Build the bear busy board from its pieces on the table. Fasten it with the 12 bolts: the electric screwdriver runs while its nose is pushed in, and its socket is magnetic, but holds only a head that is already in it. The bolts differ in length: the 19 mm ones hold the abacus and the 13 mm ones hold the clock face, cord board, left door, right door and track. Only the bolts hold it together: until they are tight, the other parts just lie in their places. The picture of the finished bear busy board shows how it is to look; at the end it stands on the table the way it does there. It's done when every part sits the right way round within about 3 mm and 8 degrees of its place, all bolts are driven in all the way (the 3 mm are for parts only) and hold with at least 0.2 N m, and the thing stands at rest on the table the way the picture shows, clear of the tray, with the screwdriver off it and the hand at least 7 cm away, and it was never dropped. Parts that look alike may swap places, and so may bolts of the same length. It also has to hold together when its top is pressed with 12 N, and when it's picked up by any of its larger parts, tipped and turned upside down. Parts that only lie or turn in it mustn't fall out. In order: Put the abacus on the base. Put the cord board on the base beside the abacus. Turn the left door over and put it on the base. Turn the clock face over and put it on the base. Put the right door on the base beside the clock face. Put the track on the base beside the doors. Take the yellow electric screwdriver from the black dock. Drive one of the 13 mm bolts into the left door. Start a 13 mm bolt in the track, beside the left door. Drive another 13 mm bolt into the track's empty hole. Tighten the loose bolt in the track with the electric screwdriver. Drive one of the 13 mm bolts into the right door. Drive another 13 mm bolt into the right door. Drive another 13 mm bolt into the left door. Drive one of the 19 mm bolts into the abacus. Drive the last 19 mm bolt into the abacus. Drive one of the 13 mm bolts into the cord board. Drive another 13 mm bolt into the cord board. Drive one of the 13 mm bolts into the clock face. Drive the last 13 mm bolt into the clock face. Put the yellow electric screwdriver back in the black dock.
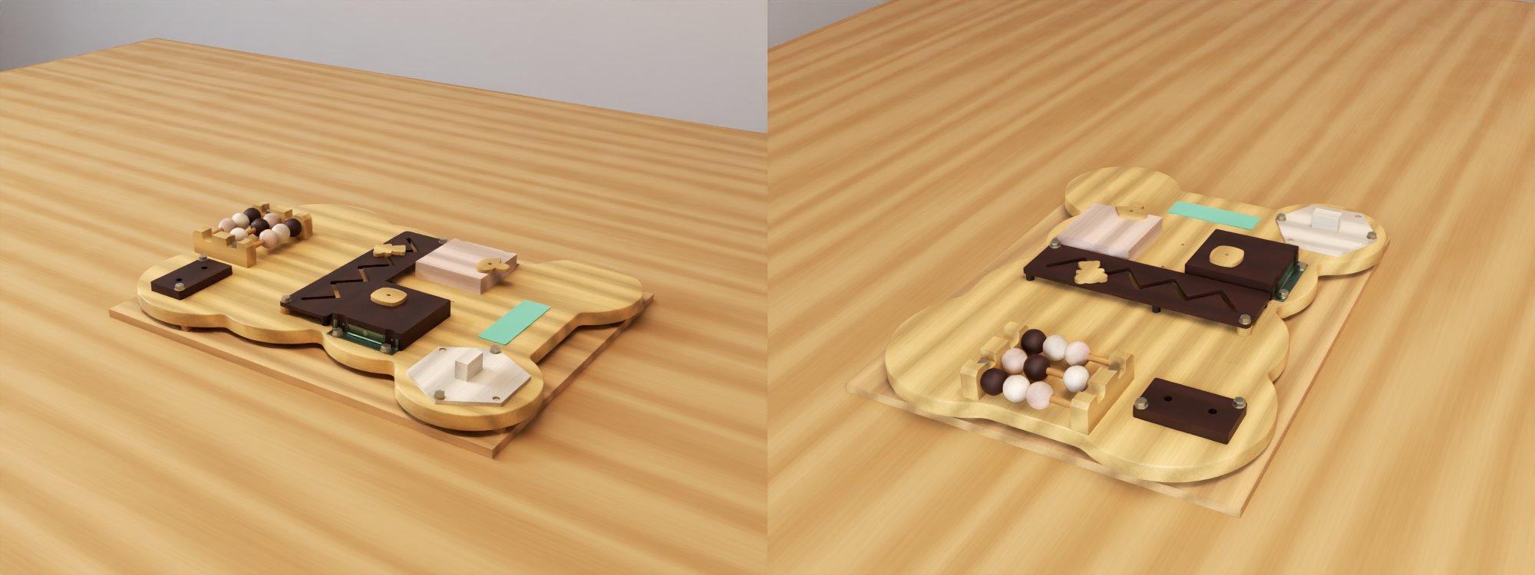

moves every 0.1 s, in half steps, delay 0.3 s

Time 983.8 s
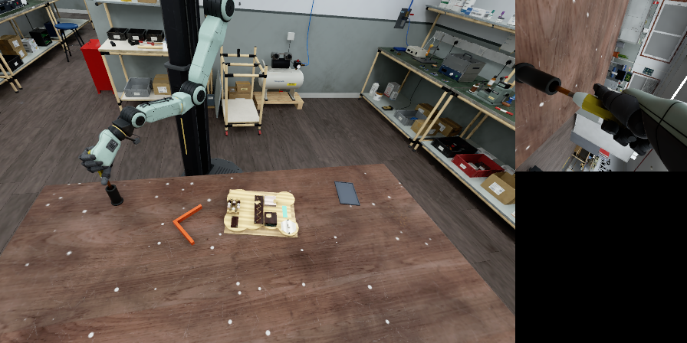C542 R349661407412538471535510407000t581614595i528541584m507538570r484538559e430635525

R501528502
R501518502
R501514502
R501512502
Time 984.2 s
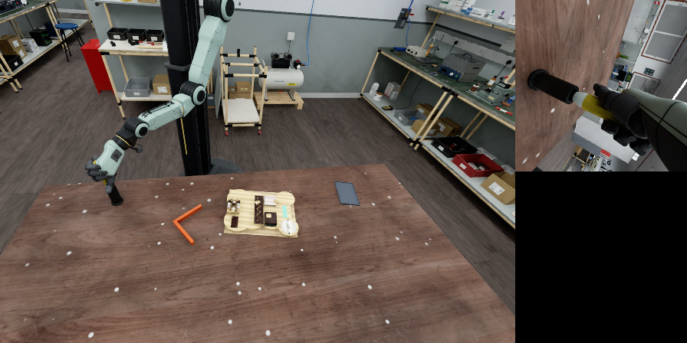C542 R349671408412538471535510407000t581614595i528541584m507538570r484538559e430635525

hold
hold
hold
hold
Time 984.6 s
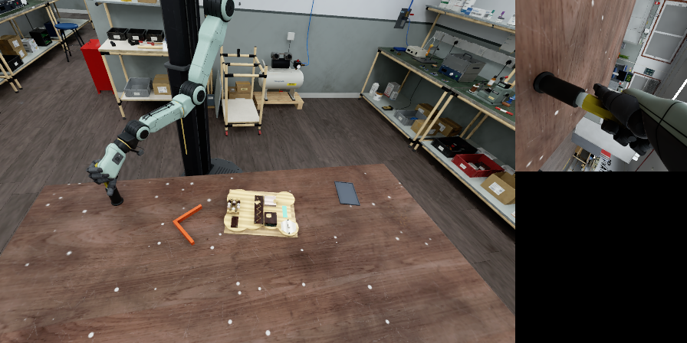C542 R349674408412538471535510407000t581614595i528541584m507538570r484538559e429634525

hold
Rm500502496r501503498
Ri500505509m500504512r501502514
Ri501525530m500520542r501512542
R503502501i502546538m500553559r500540561
Ri502548526m499553546r499550550
R499500498i501530511m500539519r498540525
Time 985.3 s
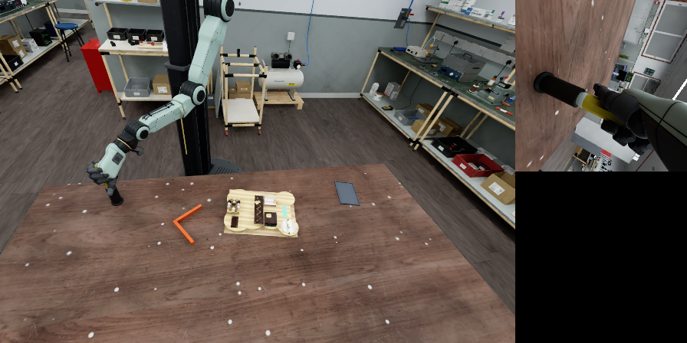C542 R349673408412538471535510407000t580614595i528547597m507542587r484539576e429634525

Ri500513503m500515505r499518507
Ri500506502m500509501r499510502
hold
Rm500504500
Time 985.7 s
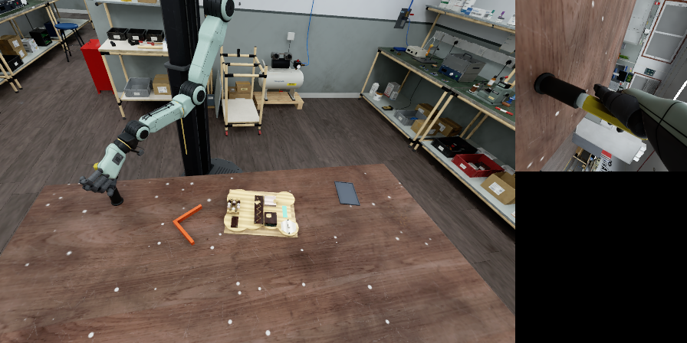C542 R350674408412539471535510407000t580614595i530594625m506596632r483588626e429634525

hold
hold
hold
hold
